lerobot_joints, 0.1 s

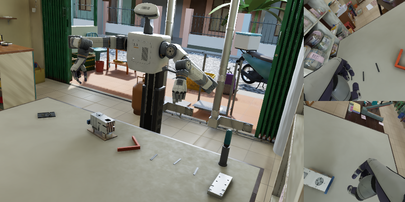R joints 88 39 -83 98 72 -85 84, 583 -129 314, -23 26 -94, 89 -33 -31, 10, tips 15 29 125, 16 65 125, 6 44 74, -10 40 66, -21 39 59. L joints 5 59 13 119 46 -90 34, 477 452 283, -1 -1 -100, -94 -33 1, 10, tips 17 -30 106, 18 -65 108, 6 -44 74, -10 -40 66, -22 -38 59. Torso joints 759. Base. Camera 1751 986 778, -83 -44 -34, -49 86 9
{"right_j1.pos": 88.4, "right_j2.pos": 38.8, "right_j3.pos": -83.1, "right_j4.pos": 98.2, "right_j5.pos": 71.9, "right_j6.pos": -84.6, "right_j7.pos": 83.9, "right_grip.pos": 11, "right_thumb_x.pos": 15.3, "right_thumb_y.pos": 29.0, "right_thumb_z.pos": 124.5, "right_index_x.pos": 15.5, "right_index_y.pos": 64.6, "right_index_z.pos": 125.3, "right_middle_x.pos": 6.1, "right_middle_y.pos": 44.0, "right_middle_z.pos": 74.1, "right_ring_x.pos": -10.0, "right_ring_y.pos": 40.1, "right_ring_z.pos": 66.0, "right_little_x.pos": -21.1, "right_little_y.pos": 39.1, "right_little_z.pos": 59.2, "left_j1.pos": 4.8, "left_j2.pos": 58.7, "left_j3.pos": 12.9, "left_j4.pos": 119.2, "left_j5.pos": 45.8, "left_j6.pos": -89.6, "left_j7.pos": 34.5, "left_grip.pos": 10, "left_thumb_x.pos": 17.4, "left_thumb_y.pos": -29.5, "left_thumb_z.pos": 106.3, "left_index_x.pos": 17.5, "left_index_y.pos": -64.8, "left_index_z.pos": 107.6, "left_middle_x.pos": 6.4, "left_middle_y.pos": -43.6, "left_middle_z.pos": 73.9, "left_ring_x.pos": -10.3, "left_ring_y.pos": -40.3, "left_ring_z.pos": 66.3, "left_little_x.pos": -21.6, "left_little_y.pos": -38.4, "left_little_z.pos": 59.1, "t1.pos": 759.1, "forward.pos": 0.0, "left.pos": 0.0, "turn_left.pos": 0.0}

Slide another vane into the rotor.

{"right_j1.pos": 88.2, "right_j2.pos": 39.0, "right_j3.pos": -83.1, "right_j4.pos": 97.8, "right_j5.pos": 72.3, "right_j6.pos": -84.7, "right_j7.pos": 83.7, "right_grip.pos": 11, "right_thumb_x.pos": 15.2, "right_thumb_y.pos": 28.9, "right_thumb_z.pos": 124.5, "right_index_x.pos": 15.4, "right_index_y.pos": 64.4, "right_index_z.pos": 125.2, "right_middle_x.pos": 6.0, "right_middle_y.pos": 44.1, "right_middle_z.pos": 74.3, "right_ring_x.pos": -10.0, "right_ring_y.pos": 40.3, "right_ring_z.pos": 65.7, "right_little_x.pos": -21.8, "right_little_y.pos": 39.4, "right_little_z.pos": 58.7, "left_j1.pos": 7.8, "left_j2.pos": 56.4, "left_j3.pos": 6.7, "left_j4.pos": 115.8, "left_j5.pos": 36.8, "left_j6.pos": -90.0, "left_j7.pos": 42.5, "left_grip.pos": 10, "left_thumb_x.pos": 17.3, "left_thumb_y.pos": -29.1, "left_thumb_z.pos": 106.3, "left_index_x.pos": 17.2, "left_index_y.pos": -65.3, "left_index_z.pos": 107.5, "left_middle_x.pos": 6.3, "left_middle_y.pos": -43.9, "left_middle_z.pos": 73.7, "left_ring_x.pos": -10.4, "left_ring_y.pos": -40.0, "left_ring_z.pos": 66.0, "left_little_x.pos": -21.4, "left_little_y.pos": -38.5, "left_little_z.pos": 59.2, "t1.pos": 759.2, "forward.pos": 0.0, "left.pos": -0.1, "turn_left.pos": 0.0}
